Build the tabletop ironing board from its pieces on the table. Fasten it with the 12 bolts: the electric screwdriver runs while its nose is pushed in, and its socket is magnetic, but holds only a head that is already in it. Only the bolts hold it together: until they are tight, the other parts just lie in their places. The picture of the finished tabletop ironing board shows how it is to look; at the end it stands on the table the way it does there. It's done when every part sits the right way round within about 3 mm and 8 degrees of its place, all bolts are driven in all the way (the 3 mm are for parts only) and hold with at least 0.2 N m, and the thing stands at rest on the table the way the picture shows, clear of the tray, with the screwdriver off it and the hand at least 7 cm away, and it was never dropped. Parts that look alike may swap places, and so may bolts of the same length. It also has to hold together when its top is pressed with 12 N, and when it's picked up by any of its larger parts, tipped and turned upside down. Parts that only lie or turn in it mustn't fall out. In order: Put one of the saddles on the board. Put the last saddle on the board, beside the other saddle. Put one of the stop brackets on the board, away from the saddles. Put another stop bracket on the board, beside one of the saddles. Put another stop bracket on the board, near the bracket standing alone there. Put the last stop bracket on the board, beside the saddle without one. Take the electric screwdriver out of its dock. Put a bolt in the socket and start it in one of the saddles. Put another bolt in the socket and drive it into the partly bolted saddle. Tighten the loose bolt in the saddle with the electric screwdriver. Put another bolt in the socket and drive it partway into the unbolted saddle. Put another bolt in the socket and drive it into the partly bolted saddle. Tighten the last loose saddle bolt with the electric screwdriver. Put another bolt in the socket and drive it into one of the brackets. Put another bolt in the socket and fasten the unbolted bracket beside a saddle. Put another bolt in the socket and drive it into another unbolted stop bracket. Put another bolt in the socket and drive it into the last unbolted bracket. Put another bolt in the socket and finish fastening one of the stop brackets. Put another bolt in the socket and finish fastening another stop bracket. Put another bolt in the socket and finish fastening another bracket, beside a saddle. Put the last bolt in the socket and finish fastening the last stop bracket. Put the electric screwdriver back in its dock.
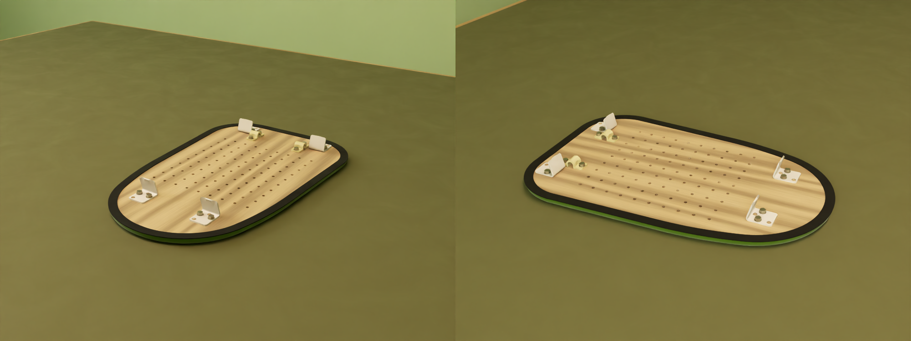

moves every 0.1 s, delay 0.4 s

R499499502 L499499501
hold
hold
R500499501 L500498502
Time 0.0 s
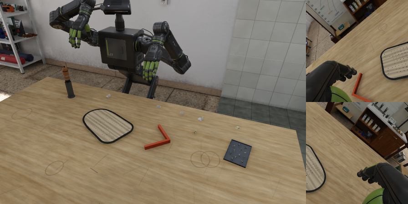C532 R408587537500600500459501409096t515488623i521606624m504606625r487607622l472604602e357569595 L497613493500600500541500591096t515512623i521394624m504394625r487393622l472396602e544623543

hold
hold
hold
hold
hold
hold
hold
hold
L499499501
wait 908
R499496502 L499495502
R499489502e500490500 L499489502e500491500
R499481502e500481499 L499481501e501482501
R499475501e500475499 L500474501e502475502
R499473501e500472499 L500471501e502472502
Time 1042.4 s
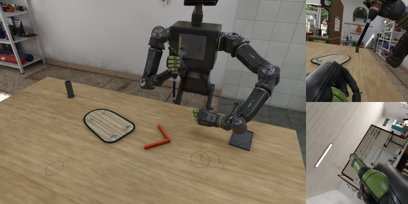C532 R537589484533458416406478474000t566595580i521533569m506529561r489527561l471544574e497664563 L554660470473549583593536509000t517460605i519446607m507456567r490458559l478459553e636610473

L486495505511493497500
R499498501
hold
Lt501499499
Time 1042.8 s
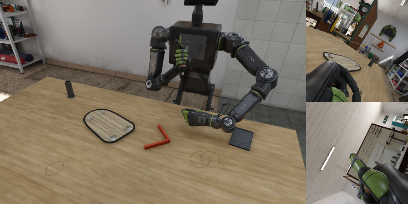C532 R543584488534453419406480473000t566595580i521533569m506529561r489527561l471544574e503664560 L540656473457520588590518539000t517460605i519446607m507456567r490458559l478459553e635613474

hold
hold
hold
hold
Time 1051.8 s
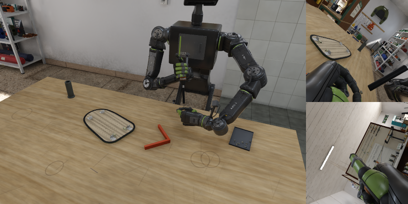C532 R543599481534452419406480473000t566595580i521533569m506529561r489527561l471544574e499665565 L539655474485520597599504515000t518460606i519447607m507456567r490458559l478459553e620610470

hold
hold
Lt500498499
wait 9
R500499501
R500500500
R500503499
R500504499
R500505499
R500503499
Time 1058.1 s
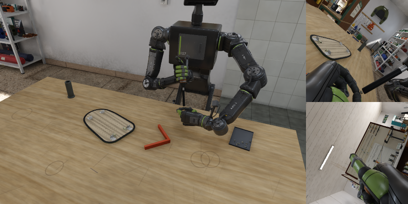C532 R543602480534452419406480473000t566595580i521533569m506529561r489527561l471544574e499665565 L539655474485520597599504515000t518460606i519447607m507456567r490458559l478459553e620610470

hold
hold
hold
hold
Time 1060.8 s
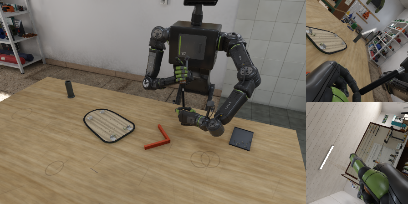C532 R543602479534452419406480473000t566595580i521533569m506529560r489527561l471544574e499665565 L539654474501519598600497500000t518459606i519446607m507456567r490458559l478459553e610610470

L502505498499490505500
L501504499500491505500t500498499
L500503500500494503500i500501500
hold
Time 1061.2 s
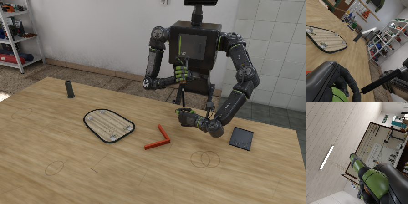C532 R543602479534452419406480473000t566595580i521533568m505529560r489527561l471544574e499665565 L539656473495520598600499506000t518459606i519447607m507456567r490458559l478459553e613611470

L499497502500501499500
L499496502500502499500
hold
hold
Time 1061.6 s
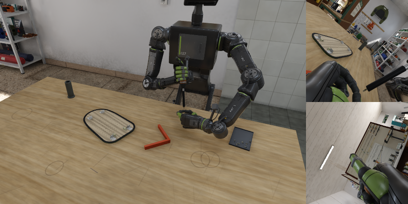C532 R543602479534452419406480473000t566595580i521533569m505529560r489527561l471544574e499665565 L539658473485519597599504515000t518459605i519447607m507456567r490458559l478459553e617613471

hold
hold
hold
hold
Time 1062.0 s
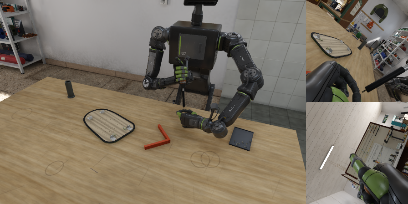C532 R543602479534452419406480473000t566595580i521533569m505529560r489527561l471544574e499665565 L539657473487519597599503513000t518459605i519447607m507456567r490458559l478459553e617612471

hold
hold
hold
hold
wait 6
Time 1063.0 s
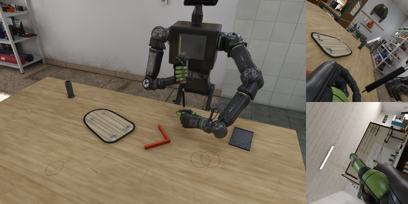C532 R543602479534452419406480473000t566595580i521533569m505529560r489527561l471544574e499665565 L539657473487519597599503513000t518459605i519447607m507456567r490458559l478459553e617612471

hold
hold
hold
hold
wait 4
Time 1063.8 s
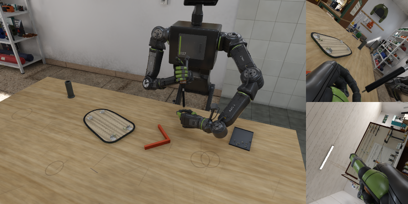C532 R543602479534452419406480473000t566595580i521533569m505529560r489527561l471544574e499665565 L539657473487519597599503513000t518459605i519447607m507456567r490458559l478459553e617612471

hold
hold
hold
hold
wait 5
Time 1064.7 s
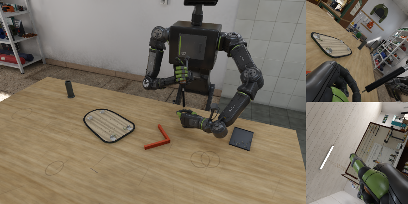C532 R543602479534452419406480473000t566595580i521533569m505529560r489527561l471544574e499665565 L539657473487519597599503513000t518459605i519447607m507456567r490458559l478459553e617612471

hold
hold
hold
hold
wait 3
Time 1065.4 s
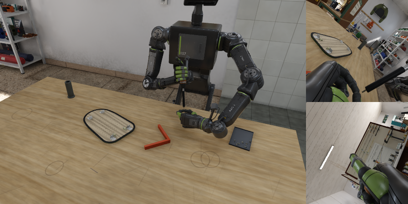C532 R543602479534452419406480473000t566595580i521533569m505529560r489527561l471544574e499665565 L539657473487519597599503513000t518459605i519447607m507456567r490458559l478459553e617612471

hold
hold
hold
hold
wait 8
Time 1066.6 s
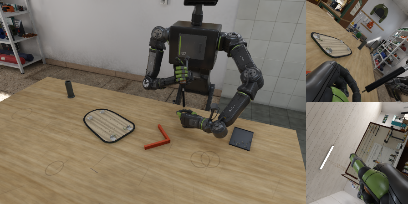C532 R543602479534452419406480473000t566595580i521533569m505529560r489527561l471544574e499665565 L539657473487519597599503513000t518459605i519447607m507456567r490458559l478459553e617612471

hold
hold
hold
hold
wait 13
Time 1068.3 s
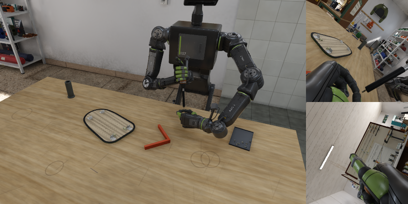C532 R543602479534452419406480473000t566595580i521533568m505529560r489527561l471544574e499665565 L539657473487519597599503513000t518459605i519447607m507456567r490458559l478459553e617612471

hold
hold
hold
hold
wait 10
